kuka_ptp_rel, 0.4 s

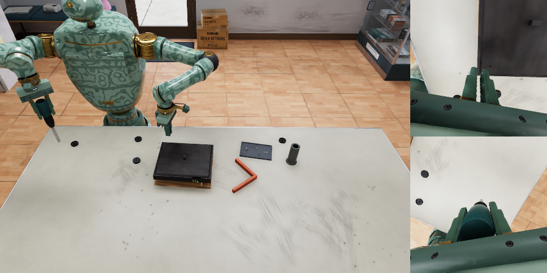R joints 119 31 -87 98 132 -105 62, 536 -92 299, 19 16 -97, 63 -78 0, 37. L joints 92 72 -84 116 -128 107 84, 446 353 128, 0 0 -100, 97 -26 0, 8. Torso joints 246. Base. Camera 1410 525 991, -74 -1 -68, -1 100 0

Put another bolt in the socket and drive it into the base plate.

R: PTP_REL {A1 -0.12, A2 0.20, A3 0.05, A4 -0.01, A5 -0.04, A6 0.03, A7 -0.21}
R: GRIP(0.1)
L: PTP_REL {A1 0.07, A2 -0.23, A3 -0.03, A4 -0.02, A5 -0.11, A6 0.18, A7 0.12}
L: GRIP(8.8)
SET_base({forward 0.9, left 101.0, turn_left -0.09})
